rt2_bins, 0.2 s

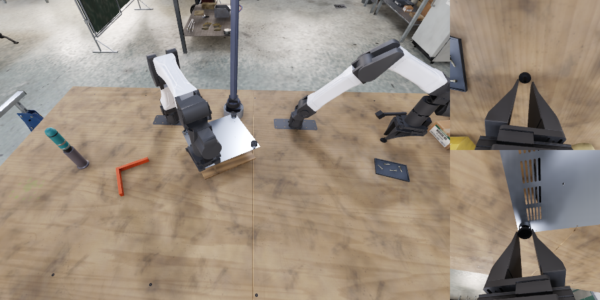R 376 -94 114, 8 4 -100, -56 83 -1, 26. L 143 671 33, 1 1 -100, -98 20 0, 24. Camera 806 51 719, -62 -8 -78, -8 100 -4

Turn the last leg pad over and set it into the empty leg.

0 129 129 126 129 127 128 176 128 129 123 128 128 128 172
